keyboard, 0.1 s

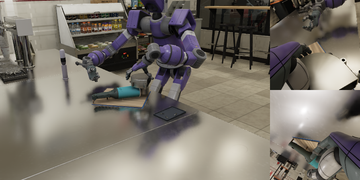R -276 460 1587, 42 -35 -83, 17 94 -31, 24, tips 15 27 125, 24 67 125, 7 67 125, -10 40 66. L 22 459 1456, 10 96 25, 95 -1 -31, 96, tips 14 28 114, 21 -121 114, 4 -123 115, -13 -123 112. Base. Camera 572, -1 34 94, 100 2 0

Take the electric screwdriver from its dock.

R> d1 r7 z11 thumb 0 -5 0 index 0 5 0 middle 0 5 1 L> r3
